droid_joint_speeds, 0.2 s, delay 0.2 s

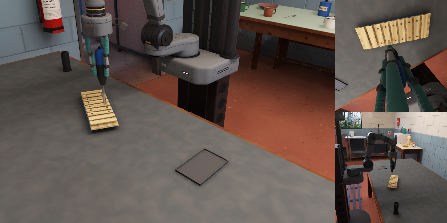R joints 3 -4 4 109 -22 78 -29, 500 0 185, 0 0 -100, 13 -99 0, 34. Torso joints 640. Base. Camera 1081 915 612, -62 -61 -49, -71 71 1

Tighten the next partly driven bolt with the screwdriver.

[0.10, -0.19, -0.02, 0.07, 0.02, -0.05, -0.69, 0.84, 0.000, 0.000, 0.000, 0.00]
